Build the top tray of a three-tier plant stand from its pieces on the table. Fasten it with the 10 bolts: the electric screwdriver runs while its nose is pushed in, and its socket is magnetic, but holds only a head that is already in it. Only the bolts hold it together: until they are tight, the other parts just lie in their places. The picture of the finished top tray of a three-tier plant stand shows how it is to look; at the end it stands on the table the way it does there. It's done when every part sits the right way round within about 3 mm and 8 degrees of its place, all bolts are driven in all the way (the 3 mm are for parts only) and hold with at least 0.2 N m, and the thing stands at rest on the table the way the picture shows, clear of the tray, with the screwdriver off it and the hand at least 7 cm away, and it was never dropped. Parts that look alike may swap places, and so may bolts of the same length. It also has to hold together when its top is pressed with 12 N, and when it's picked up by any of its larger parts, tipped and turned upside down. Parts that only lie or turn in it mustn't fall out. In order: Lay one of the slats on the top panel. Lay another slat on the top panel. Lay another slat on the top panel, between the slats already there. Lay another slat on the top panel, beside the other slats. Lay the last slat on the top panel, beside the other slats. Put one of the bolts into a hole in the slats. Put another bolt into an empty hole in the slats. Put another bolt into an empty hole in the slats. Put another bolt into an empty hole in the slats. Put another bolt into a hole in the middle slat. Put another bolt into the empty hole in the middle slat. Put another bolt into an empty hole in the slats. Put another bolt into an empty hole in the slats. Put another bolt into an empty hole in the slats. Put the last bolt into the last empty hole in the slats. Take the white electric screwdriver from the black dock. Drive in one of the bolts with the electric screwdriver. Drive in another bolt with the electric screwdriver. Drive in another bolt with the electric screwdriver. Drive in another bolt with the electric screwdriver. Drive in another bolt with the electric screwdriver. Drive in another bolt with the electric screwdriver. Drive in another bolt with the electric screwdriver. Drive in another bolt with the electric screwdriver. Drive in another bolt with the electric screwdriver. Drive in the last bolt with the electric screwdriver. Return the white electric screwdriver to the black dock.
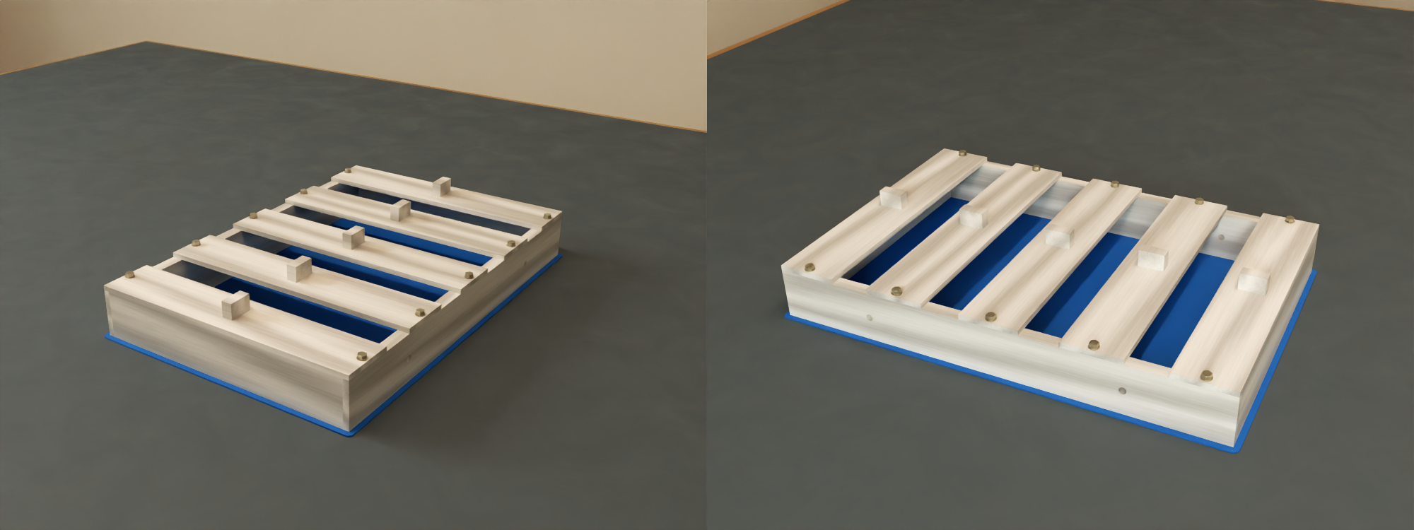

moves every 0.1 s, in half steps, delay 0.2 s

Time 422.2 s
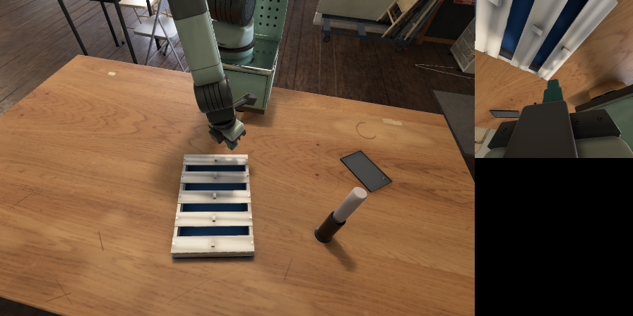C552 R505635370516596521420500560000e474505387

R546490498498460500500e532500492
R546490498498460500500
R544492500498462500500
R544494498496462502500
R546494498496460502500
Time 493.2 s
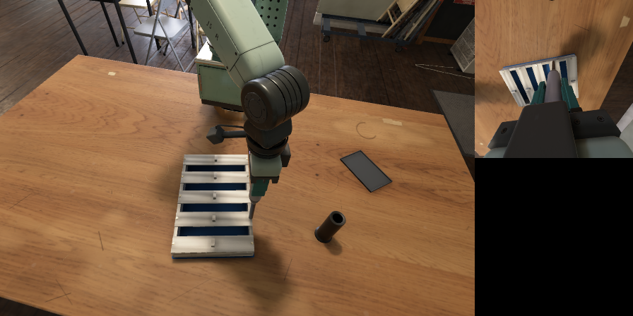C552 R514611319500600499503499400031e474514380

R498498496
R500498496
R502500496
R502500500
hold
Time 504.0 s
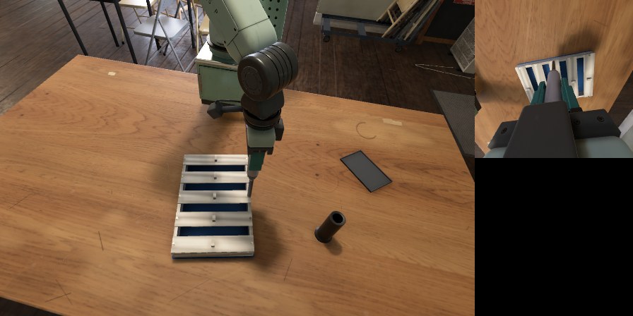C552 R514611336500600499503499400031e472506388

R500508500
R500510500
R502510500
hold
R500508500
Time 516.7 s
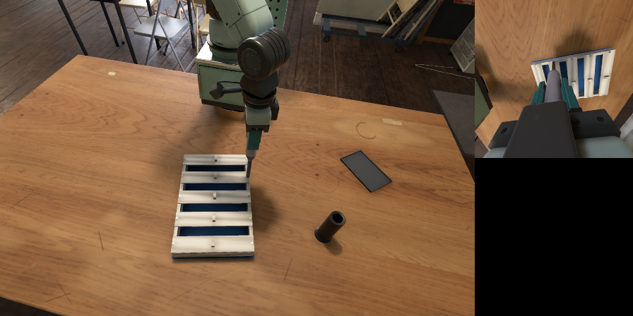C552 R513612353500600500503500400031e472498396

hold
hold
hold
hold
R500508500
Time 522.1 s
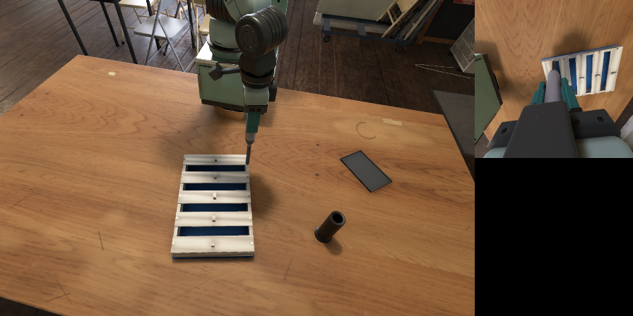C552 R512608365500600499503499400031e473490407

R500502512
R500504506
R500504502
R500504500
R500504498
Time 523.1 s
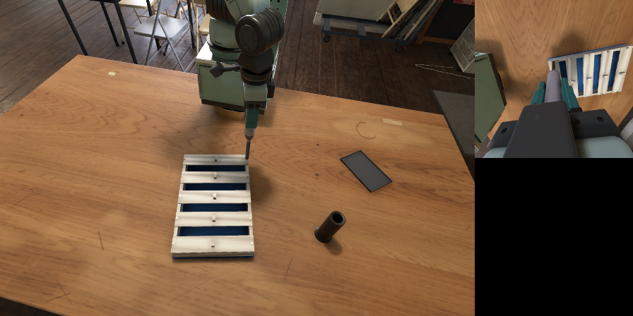C552 R512610369500600500503500400031e475490407

R498498496
hold
R502498496
R504500498
R506500500
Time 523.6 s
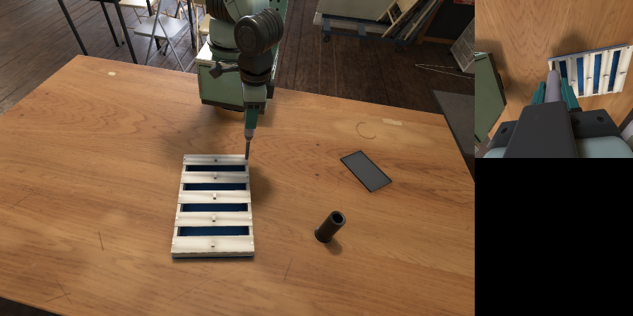C552 R512610369501600500503500400031e474490407

R504500504
hold
R498500504
hold
R498502500
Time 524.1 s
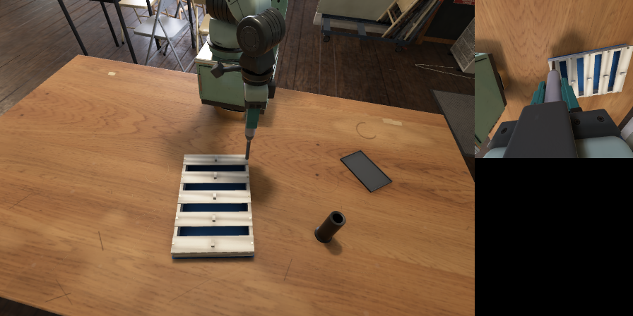C552 R513611369500600500503500400031e475490407

R500502498500500500500
R500504498
R500506498
R500508500
R500508500
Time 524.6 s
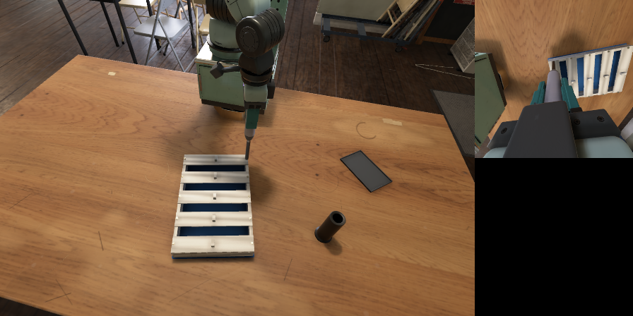C552 R513611369500600500503500400031e475490406

R500508500
R500508498
hold
hold
R500506500
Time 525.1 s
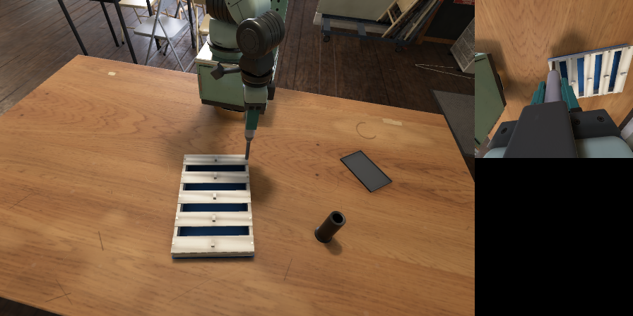C552 R513612369500600500503500400031e475491406

hold
hold
hold
hold
R498506500
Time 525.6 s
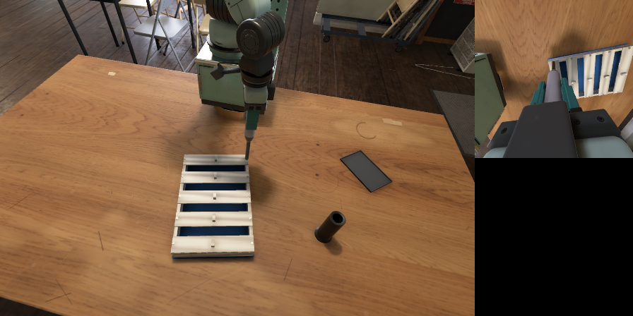C552 R513612369500600500503500400031e475490406

R498508500
hold
R500508498
hold
hold
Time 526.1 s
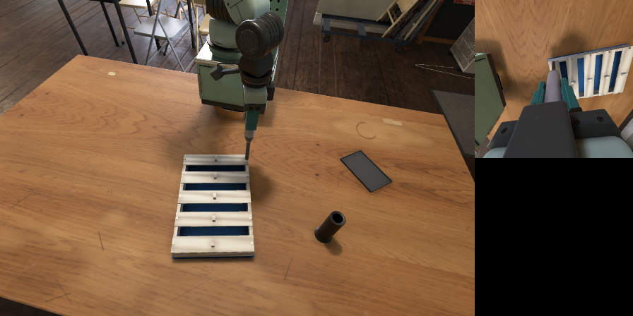C552 R513612369500600500503500400031e475491405

R498508500
hold
hold
hold
hold
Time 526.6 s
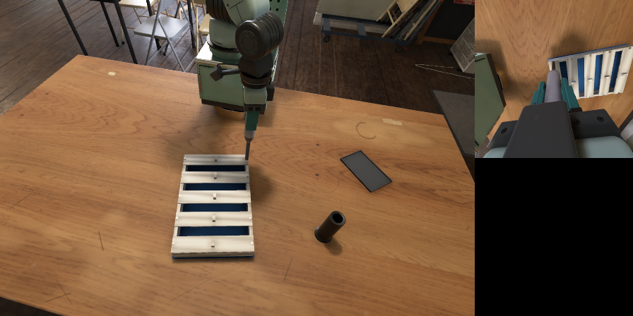C552 R512612369500600500503500400031e475491405

hold
hold
hold
hold
R500506500
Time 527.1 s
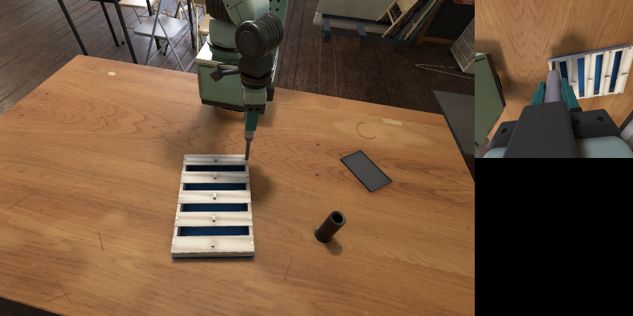C552 R512613369500600500503500400031e475491405

hold
R500508500
hold
hold
hold
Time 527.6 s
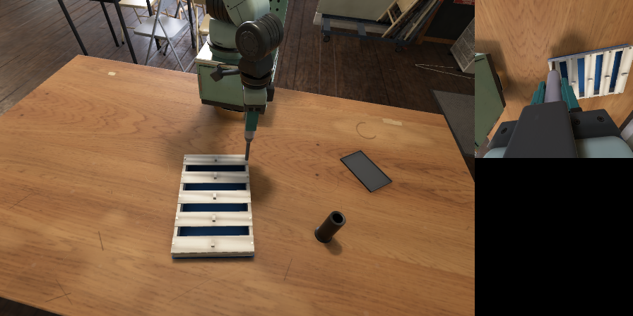C552 R513613369500600500503500400031e475491405

hold
hold
hold
hold
hold
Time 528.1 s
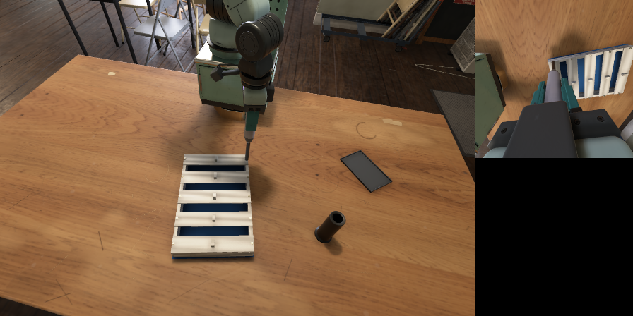C552 R513613369500600500503500400031e475491405

hold
hold
R498488500
R498462500
R500456500
hold
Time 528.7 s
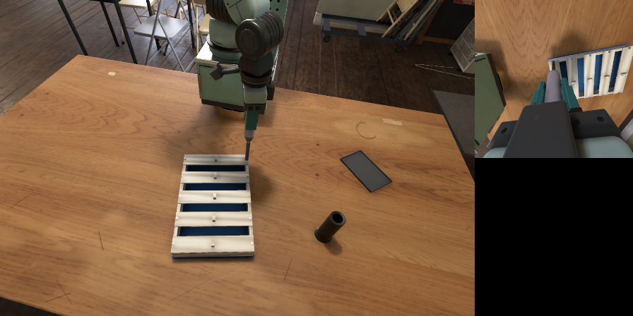C552 R512608369500600499503499400031e475489408

R500492500
hold
hold
hold
hold
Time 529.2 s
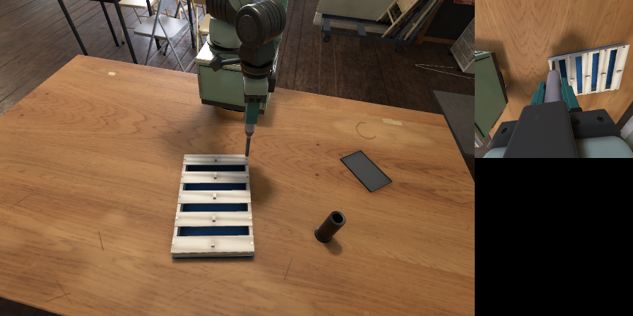C552 R512606369500600499503499400031e475488411

hold
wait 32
R494494496e486504500
R484490490
R466484480
R450478470
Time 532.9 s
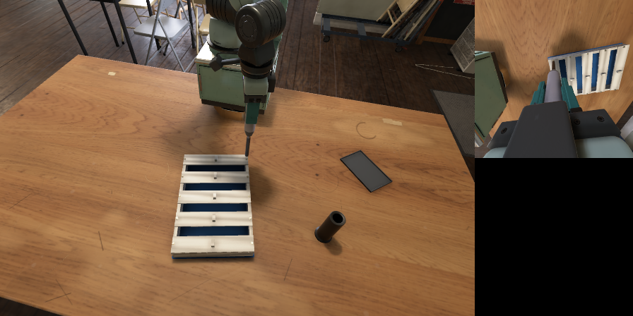C552 R511606369500600499503499400031e473488411

R432468461
R418464457
R408470465
R402480481
R400498507
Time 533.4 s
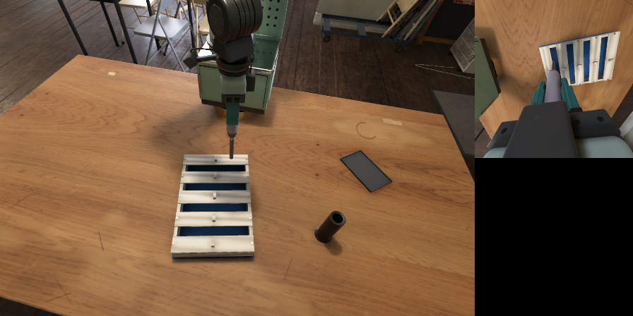C552 R493599359500600499503499400031e463489416

R404512529
R414522541
R430522539
R448524532
R464522522
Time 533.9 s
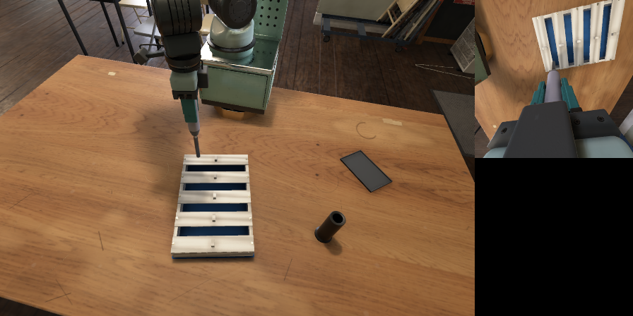C552 R470602365500600499503499400031e455490426

R480520514
R494514504
R500508500
hold
hold
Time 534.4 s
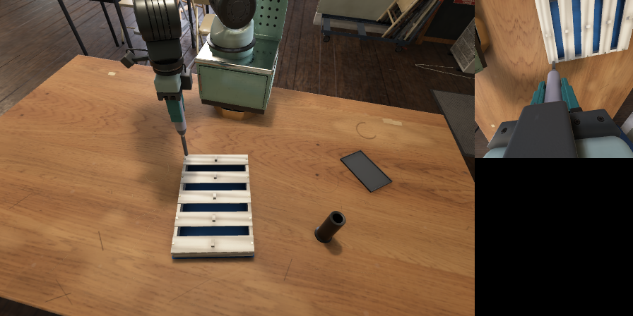C552 R465606368500600499503499400031e453491426

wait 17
R498502500
R494504500
R490508502
R488508502
R492508500
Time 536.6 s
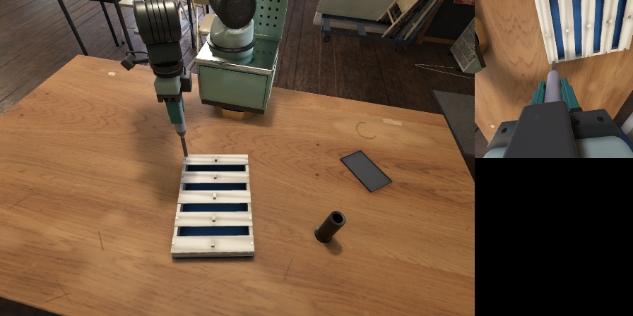C552 R464608368500600499503499400031e452492426

R496506500
R500504500
R500504500
R500504500
R500504500
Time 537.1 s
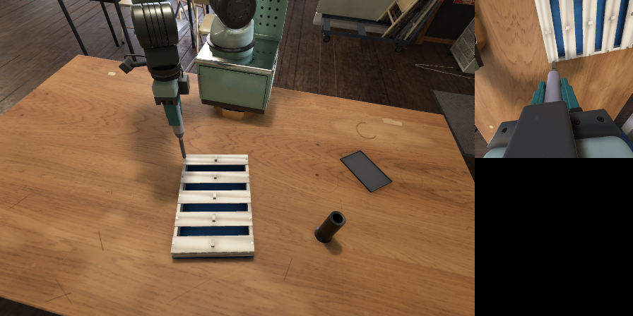C552 R463609368500600499503499400031e451493425

R500502500
R498502502
R496500500
R498500498
R500500496
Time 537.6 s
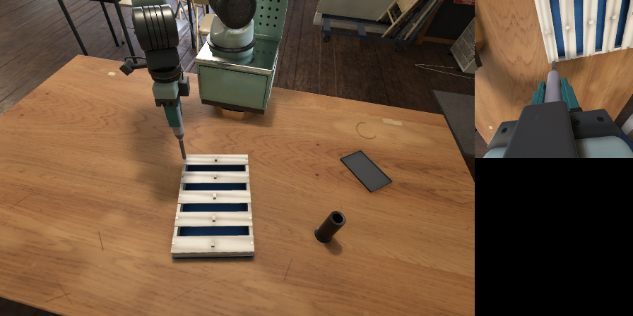C552 R463610368500600499503499400031e450493424

R502500496
R504502498
R504502502
R502502504
R498502506
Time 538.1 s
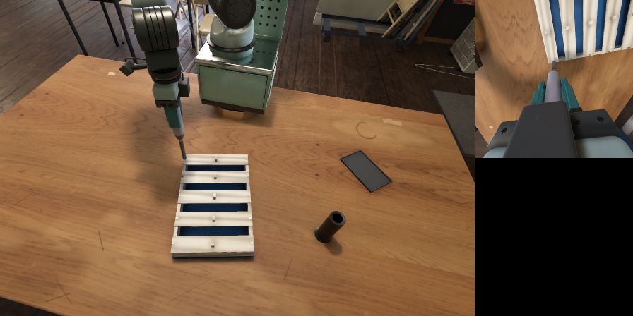C552 R463610368500600500503500400031e451493424

R496502504
R496504502
hold
R500504498
hold
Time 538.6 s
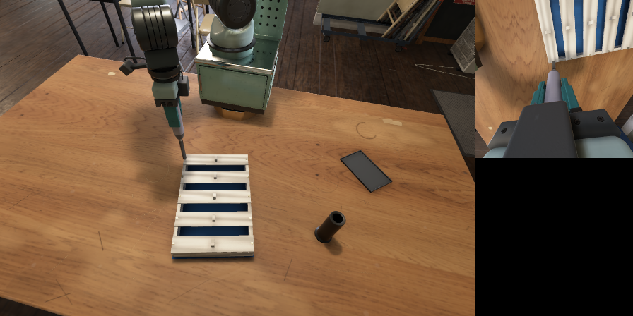C552 R463610368500600499503499400031e450493424

R500506500
R500508500
R500508500
R500508500
R500510502
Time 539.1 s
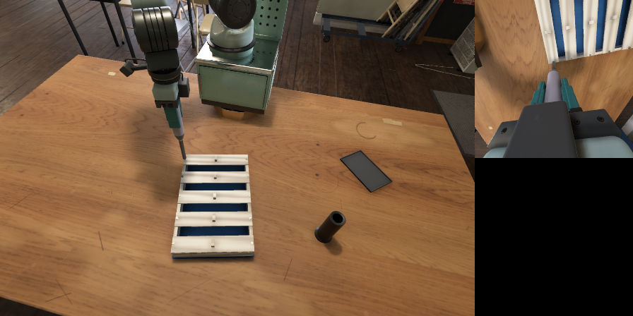C552 R463611368500600499503499400031e450494423

hold
R500508500
hold
hold
hold
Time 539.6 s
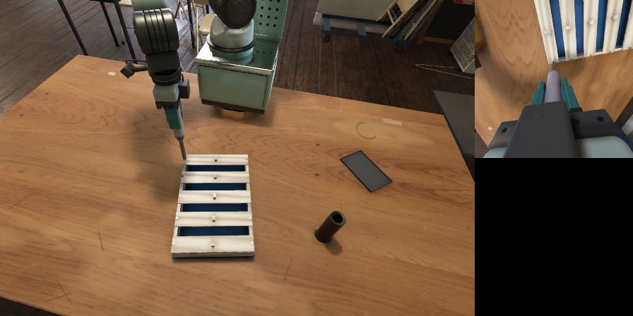C552 R463612368500600500503500400031e450494423

hold
hold
hold
hold
R500508500
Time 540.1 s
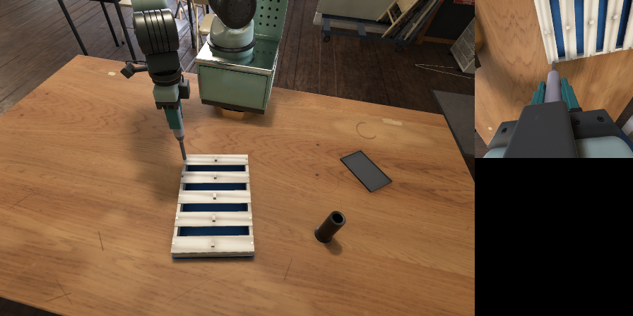C552 R463612368500600500503499400031e450494423

hold
hold
hold
R500508502
hold
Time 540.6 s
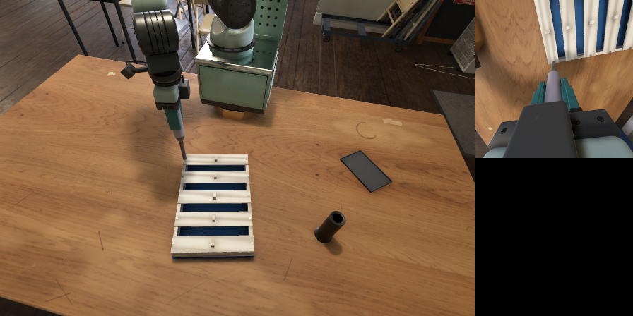C552 R463612368500600500503500400031e450494423

hold
hold
R500506500
hold
R500508500
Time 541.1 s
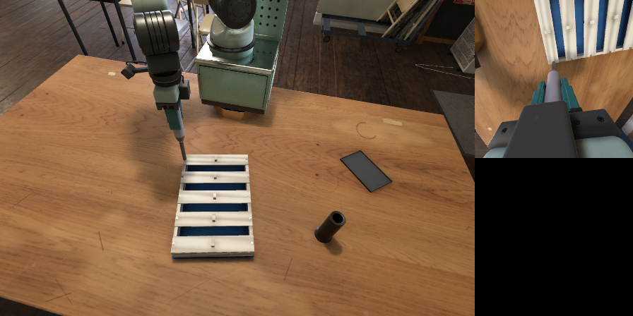C552 R463612368500600499503499400031e450494423

hold
hold
hold
hold
hold
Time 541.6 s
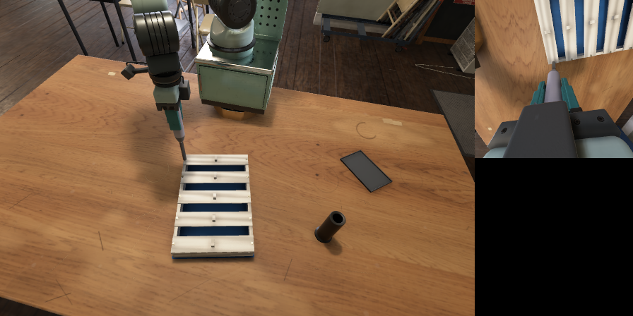C552 R463613368500600500503500400031e450494422

hold
hold
hold
R500508502
hold
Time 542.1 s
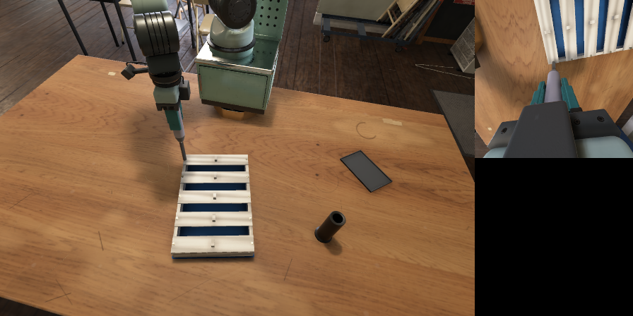C552 R463613368500600500503500400031e450494422

hold
hold
hold
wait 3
R500500500
R500474500e500494518
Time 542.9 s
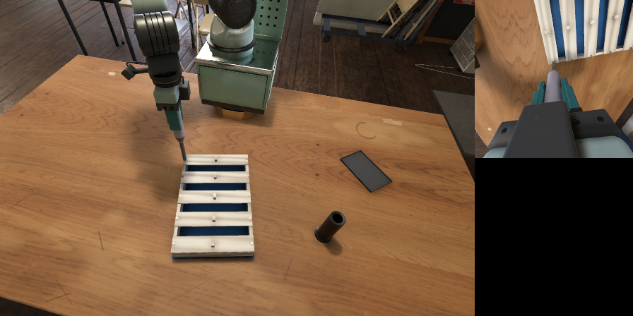C552 R463613368500600499503499400031e450494422

R500454500
R500462500
hold
hold
hold
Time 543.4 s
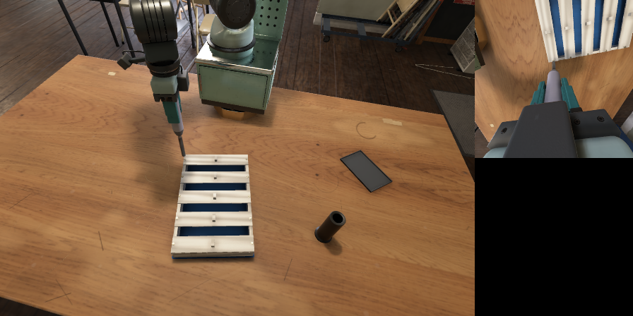C552 R463606368500600499503499400031e451492427

hold
hold
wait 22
R500498494
R500500484
R500502466
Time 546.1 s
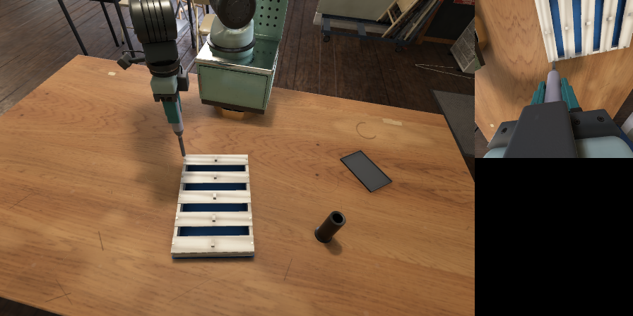C552 R463606368500600499503499400031e451492427

R502504450
R503504440
R503506440
R502504452
R500502468
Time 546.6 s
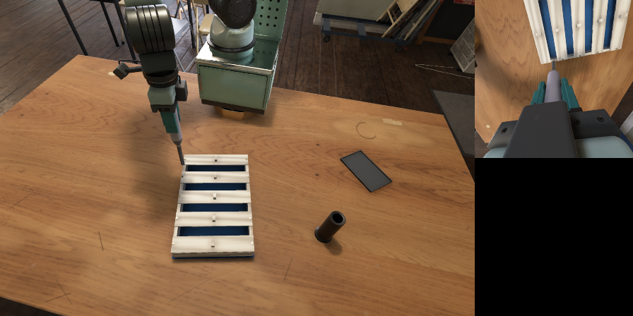C552 R464608357500600500503500400031e448498417

R500502482
R500504494
R500506498
R500504500
R500504500
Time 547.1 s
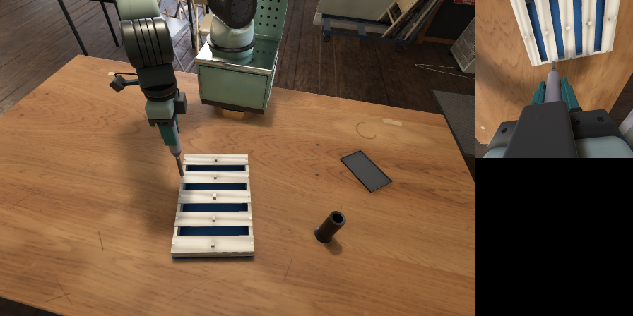C552 R464609351500600499503499400031e447500414

R500504500
R500502502
R500500504
R498500502
R496500500
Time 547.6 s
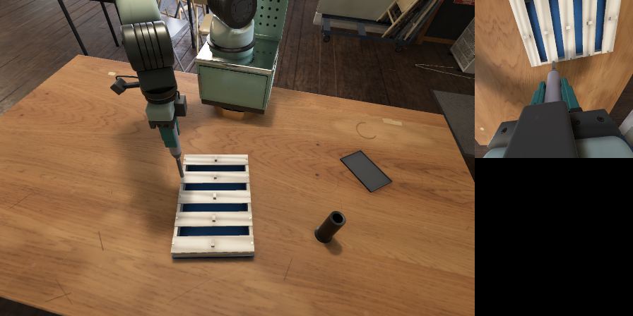C552 R464610351500600499503499400031e447500413

R496500498
R498502496
R502502496
R504502498
R506502500
